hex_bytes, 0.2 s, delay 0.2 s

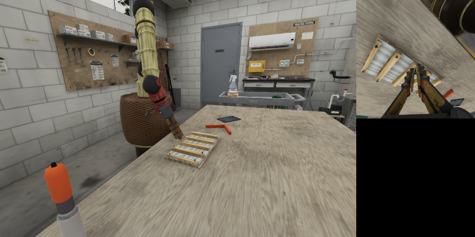R -8 316 741, 38 92 12, -24 -3 97, 6. Base. Camera 1141, -1 29 96, 100 3 0

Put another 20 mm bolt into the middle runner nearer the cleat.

8128088288147FC7F7F96800800800
